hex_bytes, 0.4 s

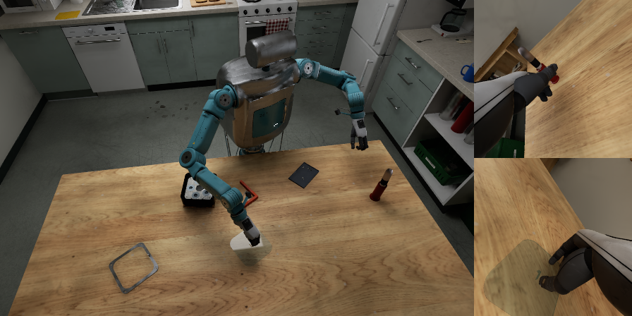R 30 1084 510, 0 100 -1, 60 0 -80, 16, tips 15 25 124, 15 68 125, 7 43 74. L 565 1000 975, 1 100 0, -30 1 95, 0, tips 64 -96 79, 23 -80 105, 5 -84 111. Base. Camera 1902, -2 75 67, 100 3 0

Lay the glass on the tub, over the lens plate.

80A80D8A581980B81DD5D800800800800800800800800800800800800800800800FFF800800800800800800800800800800800800
